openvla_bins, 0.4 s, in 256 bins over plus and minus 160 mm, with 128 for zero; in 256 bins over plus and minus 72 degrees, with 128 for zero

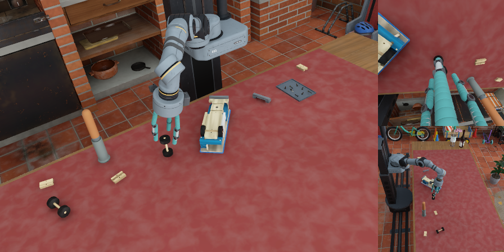R -82 33 1257, -8 68 73, -17 71 -69, 63. Base. Camera 906, -13 -77 -63

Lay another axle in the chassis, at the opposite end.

132 139 137 134 115 124 125 128 128 128
